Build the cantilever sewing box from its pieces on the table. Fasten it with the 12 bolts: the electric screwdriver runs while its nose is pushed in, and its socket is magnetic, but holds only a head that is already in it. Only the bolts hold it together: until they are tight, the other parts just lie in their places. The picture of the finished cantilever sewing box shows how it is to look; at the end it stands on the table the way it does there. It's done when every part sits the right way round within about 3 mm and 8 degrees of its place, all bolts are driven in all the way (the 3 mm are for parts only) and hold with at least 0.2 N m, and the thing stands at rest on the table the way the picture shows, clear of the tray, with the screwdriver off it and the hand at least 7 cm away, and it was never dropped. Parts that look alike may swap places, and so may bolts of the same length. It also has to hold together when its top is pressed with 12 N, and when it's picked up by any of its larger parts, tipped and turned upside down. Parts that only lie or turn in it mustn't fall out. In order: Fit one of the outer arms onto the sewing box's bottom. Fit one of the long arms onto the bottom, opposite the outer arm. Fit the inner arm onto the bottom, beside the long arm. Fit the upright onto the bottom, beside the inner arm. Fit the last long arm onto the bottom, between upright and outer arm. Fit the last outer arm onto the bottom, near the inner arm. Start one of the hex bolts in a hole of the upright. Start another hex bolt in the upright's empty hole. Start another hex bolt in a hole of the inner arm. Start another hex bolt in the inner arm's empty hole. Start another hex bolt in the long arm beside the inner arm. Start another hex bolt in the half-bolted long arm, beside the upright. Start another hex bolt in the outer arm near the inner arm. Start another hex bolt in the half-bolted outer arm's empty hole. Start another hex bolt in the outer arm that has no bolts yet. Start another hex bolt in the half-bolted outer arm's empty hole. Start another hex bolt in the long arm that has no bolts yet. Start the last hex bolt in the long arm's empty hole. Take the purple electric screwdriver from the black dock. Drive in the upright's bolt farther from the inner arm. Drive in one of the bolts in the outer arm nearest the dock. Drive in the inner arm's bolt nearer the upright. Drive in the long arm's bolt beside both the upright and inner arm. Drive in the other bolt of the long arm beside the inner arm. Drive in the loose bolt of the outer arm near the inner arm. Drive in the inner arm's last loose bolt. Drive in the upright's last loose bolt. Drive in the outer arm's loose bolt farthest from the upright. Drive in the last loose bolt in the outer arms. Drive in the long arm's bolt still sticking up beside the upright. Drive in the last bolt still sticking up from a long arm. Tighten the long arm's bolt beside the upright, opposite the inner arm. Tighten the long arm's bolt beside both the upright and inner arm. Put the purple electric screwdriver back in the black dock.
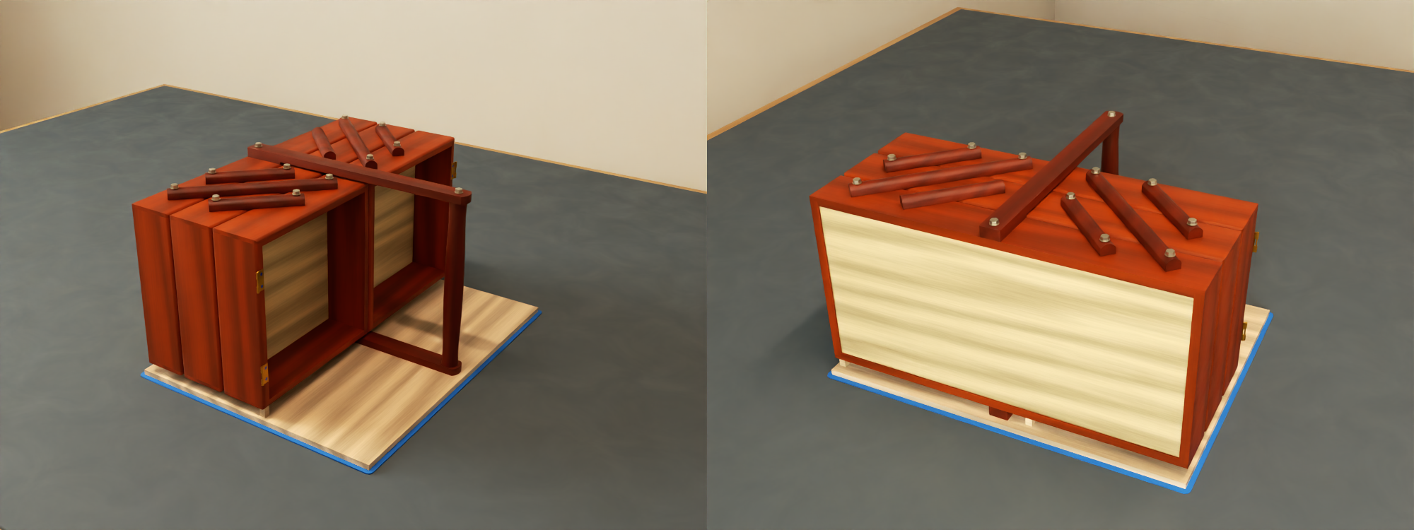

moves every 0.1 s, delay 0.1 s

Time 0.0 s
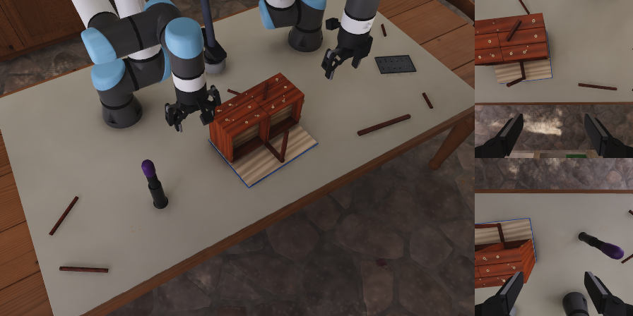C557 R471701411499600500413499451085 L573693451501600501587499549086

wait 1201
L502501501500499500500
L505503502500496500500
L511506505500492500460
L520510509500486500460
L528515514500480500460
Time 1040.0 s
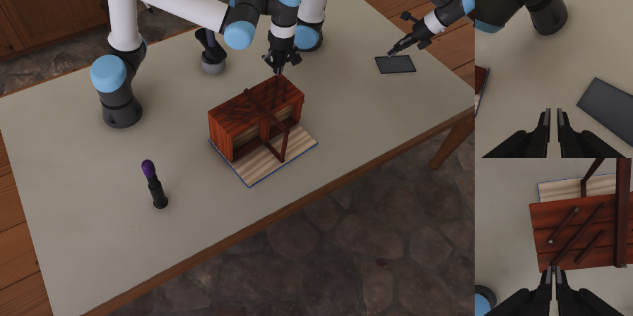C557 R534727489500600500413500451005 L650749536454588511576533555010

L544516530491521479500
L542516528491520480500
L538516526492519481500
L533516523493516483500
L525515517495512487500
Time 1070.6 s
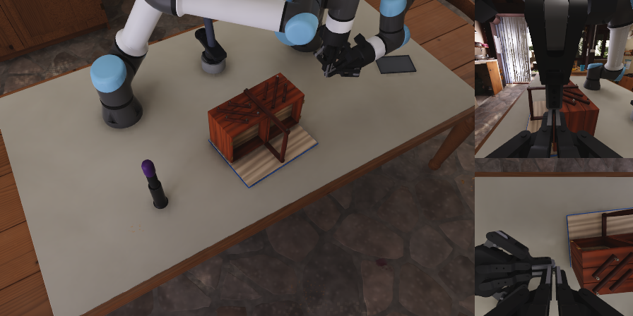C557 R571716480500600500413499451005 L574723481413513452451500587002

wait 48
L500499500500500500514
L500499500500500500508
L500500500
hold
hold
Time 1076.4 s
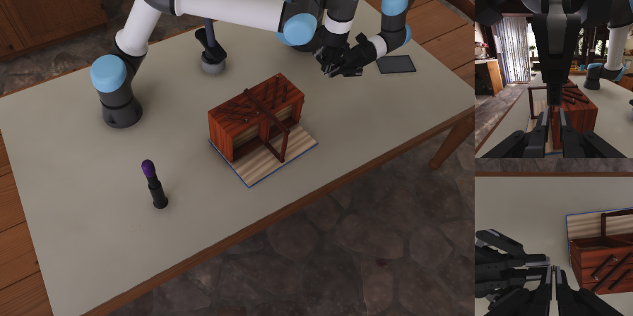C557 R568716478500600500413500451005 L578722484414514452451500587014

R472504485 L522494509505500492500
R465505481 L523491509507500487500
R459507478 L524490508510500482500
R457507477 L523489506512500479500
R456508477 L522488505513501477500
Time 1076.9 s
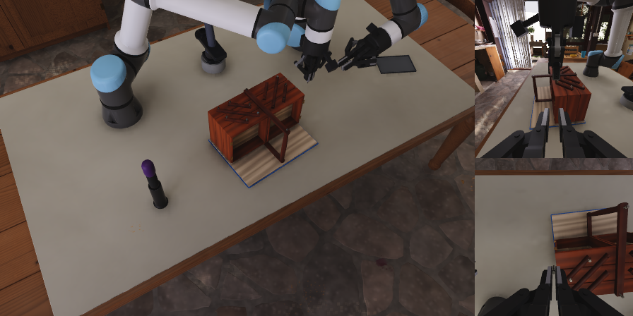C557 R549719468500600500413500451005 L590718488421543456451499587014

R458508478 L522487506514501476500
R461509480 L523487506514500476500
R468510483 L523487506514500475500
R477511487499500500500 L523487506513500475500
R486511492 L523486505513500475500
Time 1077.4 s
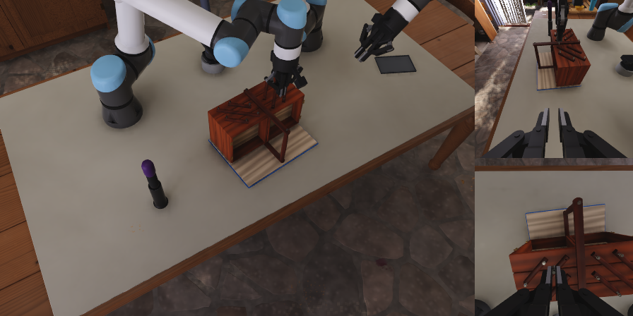C557 R531724459500600500413500451005 L602712491445578470451499587014

R493509496 L524486505514500475500
R497507499 L523487506514500476500
R499504500 L522487506513500477500
R500502500 L520488505511500479500
L516490504509500482500
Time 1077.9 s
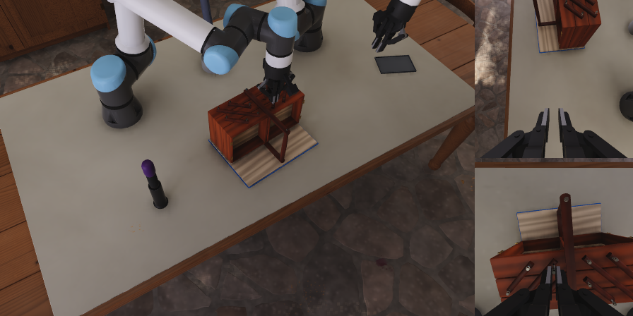C557 R528727457500600500413500451005 L614705494483598491451499587014

L512493502507500487500
L507496501505500492500
L504498500
L501499500501500498500
L500500500
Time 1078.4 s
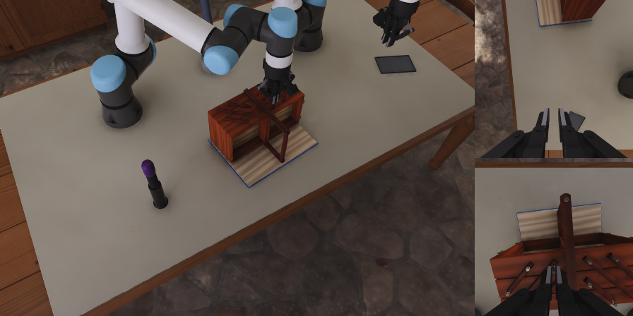C557 R528728457500600500413500451005 L619702495500600500451500587014

hold
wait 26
R500501500
hold
R500502501
R500503501
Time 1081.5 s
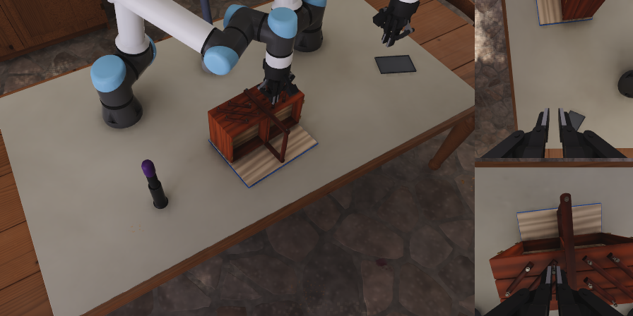C557 R528728458500600500413500451005 L619702495500600501451500587014

hold
R500502500
hold
R500501500
hold
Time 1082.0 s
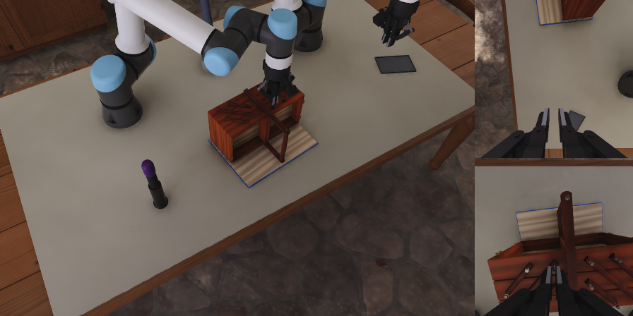C557 R528729458500600500413500451005 L619702495500600501451500587014

R500501500
hold
R500501500
hold
R500501500
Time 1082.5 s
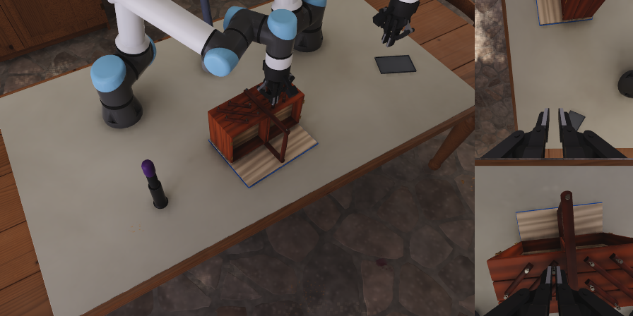C557 R528729458500600500413500451005 L619702495500600501451500587014

hold
hold
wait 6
R500500500500498500500
R500501500500490500500
R500501500500481500500
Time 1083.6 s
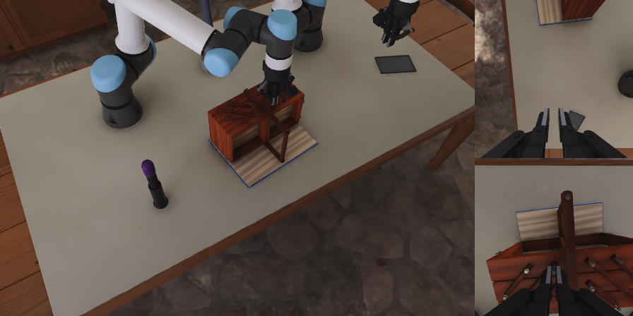C557 R528730458500600500415500448005 L619702495500600501451500587014

R500502500500469500500
R500503499499459500500
R500504499499455500500
R499503500500455500500
R499502500500455500500
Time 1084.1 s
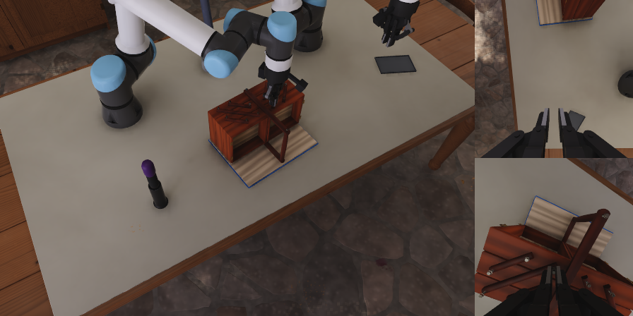C557 R528731457500600500474500403005 L619702495500600501451500587014

R500502500499454500500
R500502500499454500500
R500502500499454500500
R500502499500453500500
R500502499500455500500
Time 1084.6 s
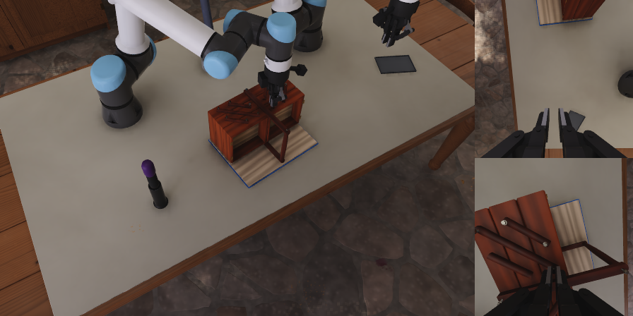C557 R528731457500600500550500413005 L619702495500600501451500587014

R500502499499455500500
R500502500499454500500
R500502500499454500500
R500502500499454500500
R500502499499455500500
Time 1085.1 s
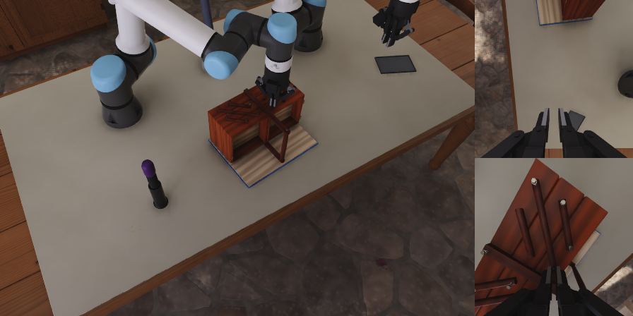C557 R528731457500600500598500481005 L619702495500600501451500587014

R500502499500454500500
R500502499500454500500
R500502499499456500500
R500502499499461500500
R500502499499471500500
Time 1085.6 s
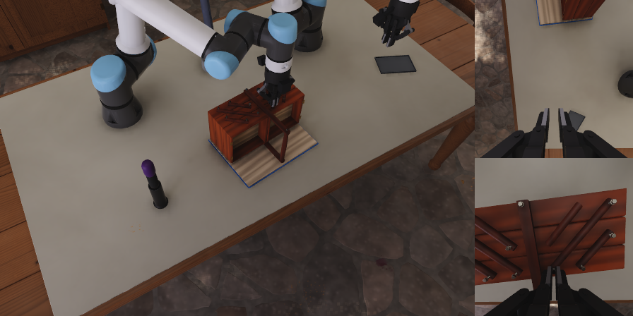C557 R528731457500600501575500566005 L619702495500600501451500587014

R500502499500497500500
R500502499500524500500
R500502499500540500500
R500502499499545500500
R500502499500546500500
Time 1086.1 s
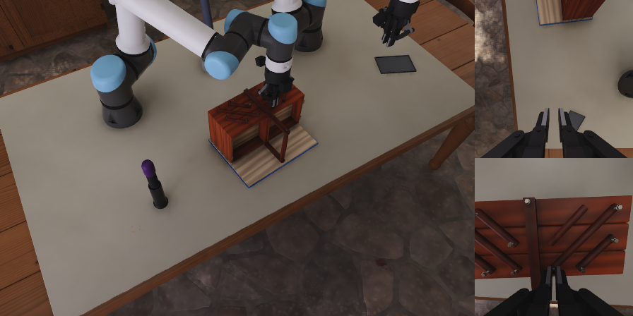C557 R528731457500600501591500541005 L619702495500600501451500587014

R500502499500546500500
R500502500500547500500
R500502500500547500500
R500502500500546500500
R500502500500546501500
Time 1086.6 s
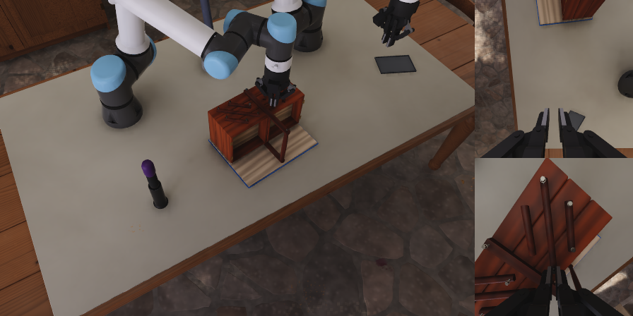C557 R528731457500600500591500458005 L619702495500600501451500587014

R500502500501547500500
R500502500501547500500
R500502500500547500500
R500502500500546500500
R500502500501546500500
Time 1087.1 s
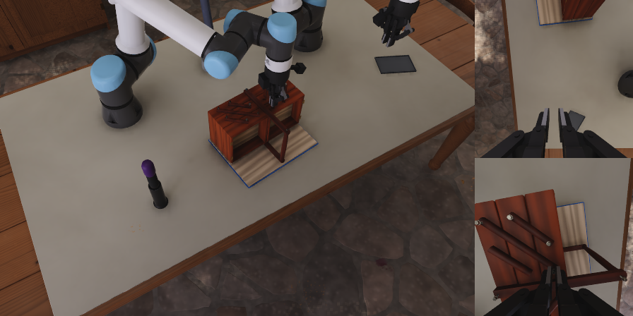C557 R528731457500600499529499404005 L619702495500600501451500587014

R500502500501547500500
R500502500500547500500
R500502500500547500500
R500502500501546500500
R500502500501547500500
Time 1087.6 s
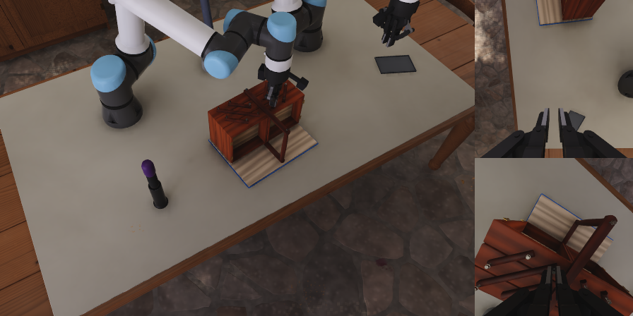C557 R528731458500600500439500421005 L619702495500600501451500587014

R500502500501546500500
R500502500501546501500
R501502500501547501500
R500502500500547500500
R500502500500547500500
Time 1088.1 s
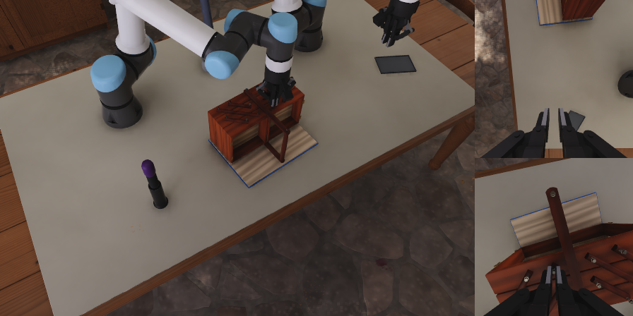C557 R528731458499600500401499485005 L619702495500600501451500587014

R500502500500547500500
R500502500500546500500
R500502500500546500500
R500502499501546500500
R500502499501547500500
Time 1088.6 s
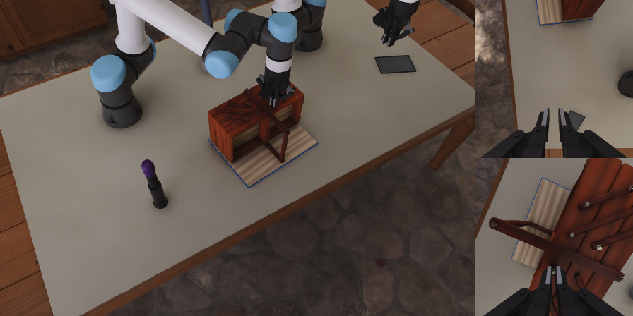C557 R528731458499600500423500564005 L619702495500600501451500587014

R500502500500546500500
R500502500500547500500
R500502499500546500500
R500502499500545500500
R500502499500536500500
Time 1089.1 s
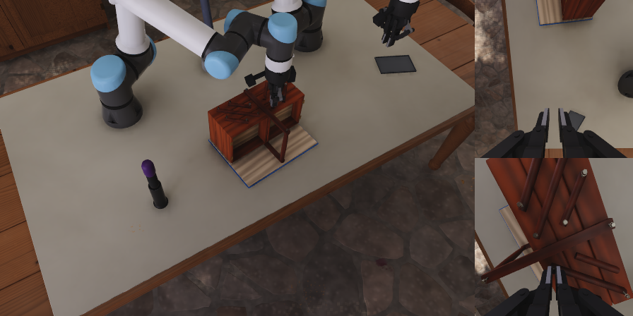C557 R528731457500600500505500600005 L619702495500600501451500587014

R500502500500525500500
R500501500500513500500
R500500500500505500500
R500499500
hold
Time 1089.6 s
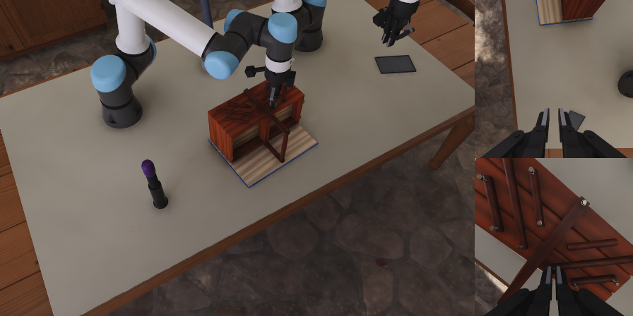C557 R528731457500600500528500596005 L619702495500600501451500587014

hold
R500499500
hold
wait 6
R500501500
R500501500500500500514
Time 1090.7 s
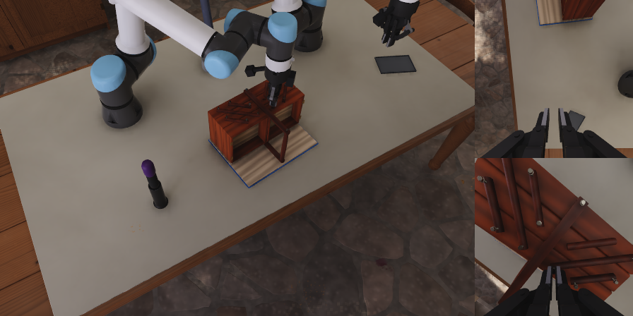C557 R528731457500600500528500596005 L619702495500600501451500587014

R500501500500500500505
hold
hold
hold
hold
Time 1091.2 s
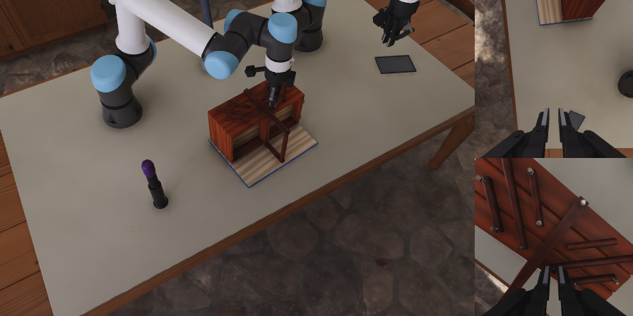C557 R528731457500600500528500596011 L619702495500600501451500587014

R500500500500498500500
R500500500500494500500
R500501500500485500500
R500501500500471500500
R500500500499460500500
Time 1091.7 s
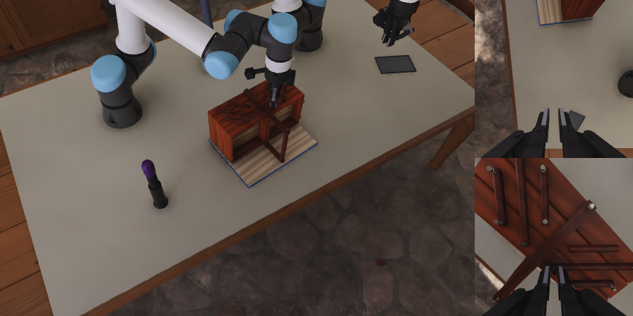C557 R528732457500600500504500600011 L619702495500600501451500587014

R500500500499456500500
R500500500500455500500
R500500500500455500500
R500500500500454500500
R500500500499454500500
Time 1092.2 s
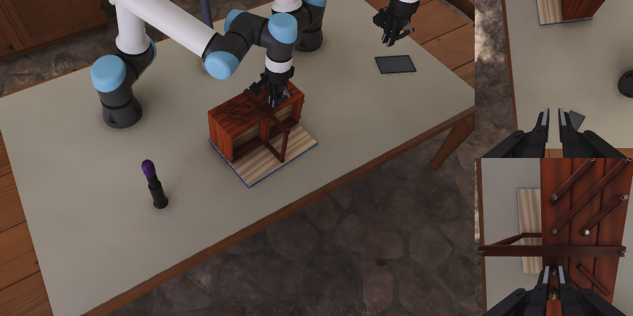C557 R528732457499600500428500569011 L619702495500600501451500587014

R500500500499454500500
R500500501500454500500
R500500501500455500500
R500500500500459500500
R500500500500468500503
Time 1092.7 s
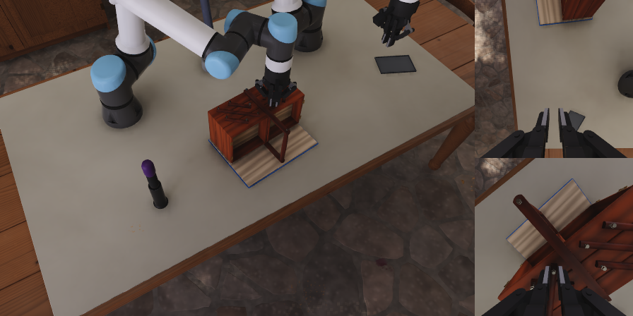C557 R528732458500600500401500487011 L619702495500600501451500587014

R500500500500482500500
R500500500500493500485
hold
hold
hold
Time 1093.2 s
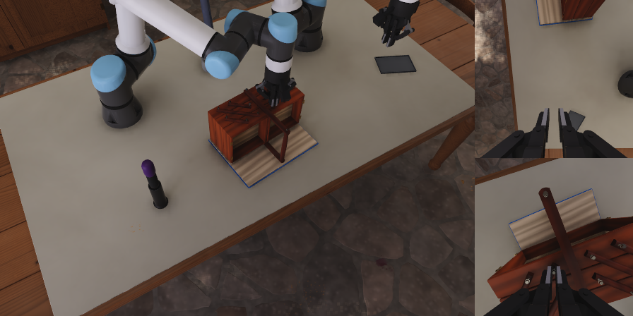C557 R528731458499600500403499476005 L619702495500600501451500587014

hold
hold
hold
hold
hold
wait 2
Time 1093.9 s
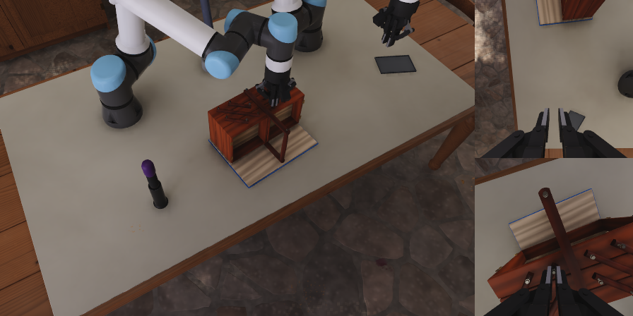C557 R528731458499600500403499476005 L619702495500600501451500587014

hold
hold
hold
hold
hold
R500501500500502500500
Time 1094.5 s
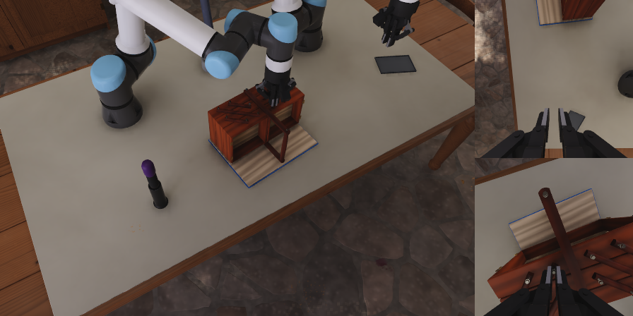C557 R528731458499600500403499477005 L619702495500600501451500587014

R500502500500511500500
R500502500500522500500
R500502500500533500500
R500502500500542500500
R500502499500547500500
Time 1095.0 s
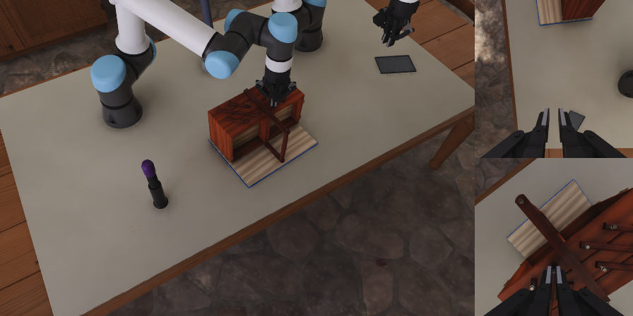C557 R528731458499600500403500523005 L619702495500600501451500587014

R500502499501547500500
R500502499501547500500
R500502500500547500500
R500502500500547500500
R500502500500548500500
